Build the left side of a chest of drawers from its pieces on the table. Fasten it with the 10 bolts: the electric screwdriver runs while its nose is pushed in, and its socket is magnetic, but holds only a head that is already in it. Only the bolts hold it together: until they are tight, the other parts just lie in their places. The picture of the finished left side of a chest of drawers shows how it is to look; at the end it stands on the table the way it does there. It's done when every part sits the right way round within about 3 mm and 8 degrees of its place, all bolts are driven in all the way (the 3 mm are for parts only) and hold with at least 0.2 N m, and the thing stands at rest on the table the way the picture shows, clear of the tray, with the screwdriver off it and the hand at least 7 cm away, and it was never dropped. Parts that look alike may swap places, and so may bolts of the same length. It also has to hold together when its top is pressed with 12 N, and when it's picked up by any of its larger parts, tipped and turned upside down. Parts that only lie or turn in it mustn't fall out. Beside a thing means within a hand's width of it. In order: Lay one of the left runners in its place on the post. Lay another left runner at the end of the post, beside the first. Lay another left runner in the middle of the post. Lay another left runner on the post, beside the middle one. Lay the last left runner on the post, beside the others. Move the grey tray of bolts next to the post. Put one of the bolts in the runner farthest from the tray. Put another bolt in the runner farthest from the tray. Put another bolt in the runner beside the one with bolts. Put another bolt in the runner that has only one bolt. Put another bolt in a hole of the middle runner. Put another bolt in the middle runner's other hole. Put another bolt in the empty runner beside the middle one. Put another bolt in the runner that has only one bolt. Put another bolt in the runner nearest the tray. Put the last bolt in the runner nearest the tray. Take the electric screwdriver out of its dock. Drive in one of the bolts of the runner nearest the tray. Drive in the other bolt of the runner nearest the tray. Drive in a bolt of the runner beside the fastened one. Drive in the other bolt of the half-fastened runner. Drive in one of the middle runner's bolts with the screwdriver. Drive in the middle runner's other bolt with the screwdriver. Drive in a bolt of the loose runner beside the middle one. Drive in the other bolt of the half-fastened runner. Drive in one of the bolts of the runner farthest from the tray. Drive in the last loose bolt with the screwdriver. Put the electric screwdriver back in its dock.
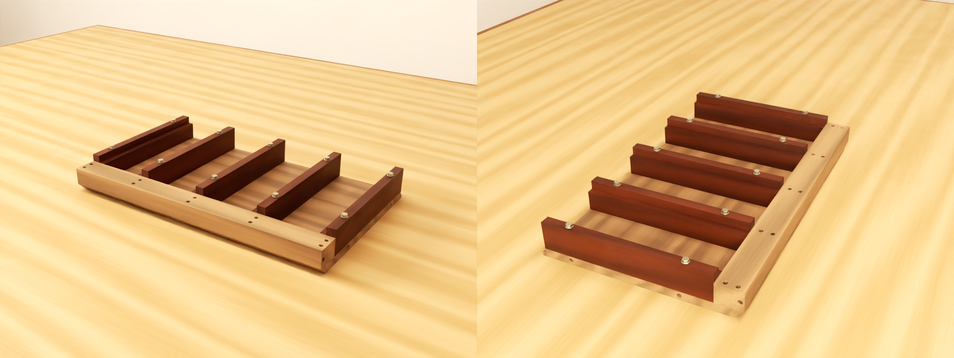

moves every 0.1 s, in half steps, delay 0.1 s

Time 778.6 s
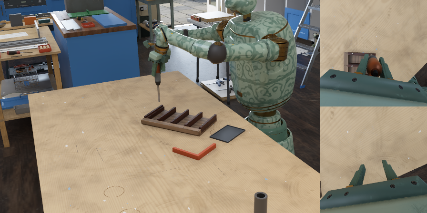C523 R493682827499600502500498600050e527649885 L481664744477595521565499576030e553625690

B500512500
B500520500
B500529500
B500536500
B500543500
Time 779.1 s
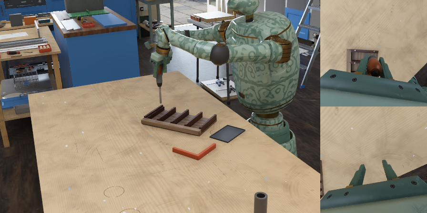C523 R496682818500600501500499600050e531649874 L485664734477595521565499576030e557625679

B500550500
B500556500
B500561500
B500565500
B500568501
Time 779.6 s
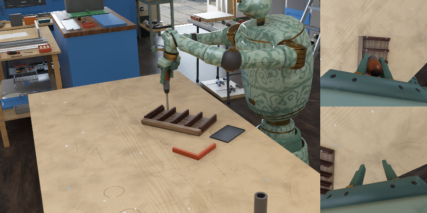C523 R506682790500600501500499600050e541649845 L494664707477595521565499576030e568625650

B500570501
B500572500
B500572500
B500571500
R501498501 B500569500
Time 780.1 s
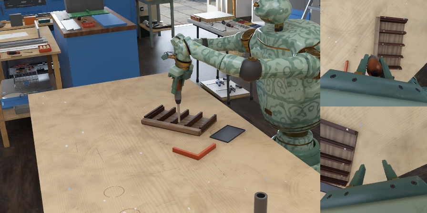C523 R518682754499600502500498600050e554649809 L507664671477595521565499576030e581625614

B500567500
B500564501
B500559501
B500553500
B500547500
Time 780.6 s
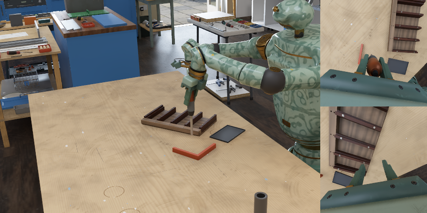C523 R531681719499600502500498600050e565649778 L520664636477595521565499576030e592625583

B500541500
B500533500
B500525500
R500500503500500500500 B500517500
B500509500
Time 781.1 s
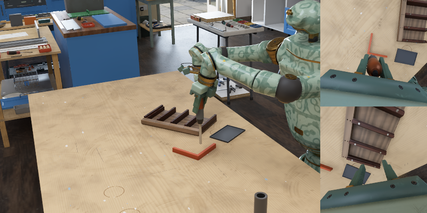C523 R536682704499600502500498600050e570649762 L525664621477595521565499576030e597625567

hold
hold
hold
hold
hold
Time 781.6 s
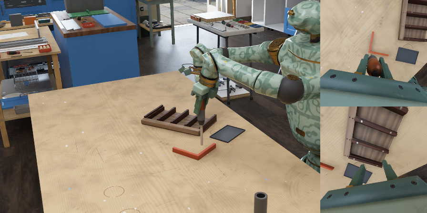C523 R536682703499600502500498600050e570649761 L525664620477595521565499576030e597625567

hold
hold
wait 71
L504496496
L508494483
L514490463500498500500
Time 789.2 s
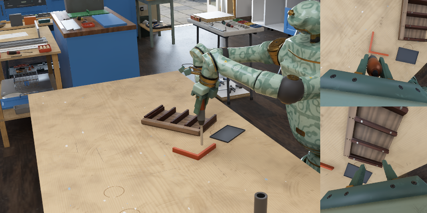C523 R536682703499600502500498600050e570649761 L526663619477595521565499576030e598625565

L522484438500492500500
L531480418500484497500
L535478405499476496500
L535478399499470496500
L535478397499466496500
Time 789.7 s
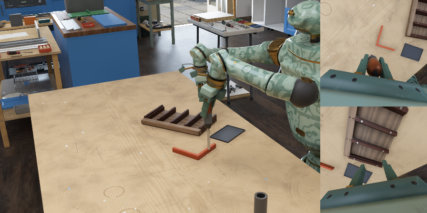C523 R536682703499600502500498600050e570649761 L532659599475595517553498585030e608622550

L536478395499464496500
L536478395497464497500
L536478395499464499500
L535478394499462499500
L535478394499462499500
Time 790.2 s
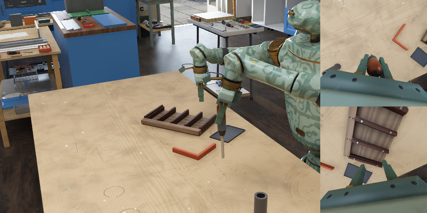C523 R536682703499600502500498600050e570649761 L542654568473596507519498598030e623618536

L536478395499464499500
L538478397499464501500
L536476395499462501500
L536478395500464503500
L535480397499466504500
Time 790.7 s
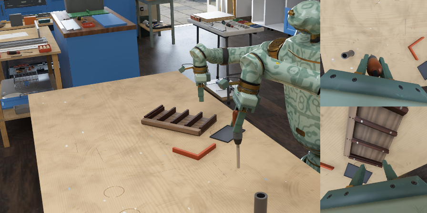C523 R536682703499600502500498600050e570649761 L551649542472596498489499599030e636616528

L535482399499468504500
L536484401500474503500
L535490408499484501500
L528502424499492501500
L520512449
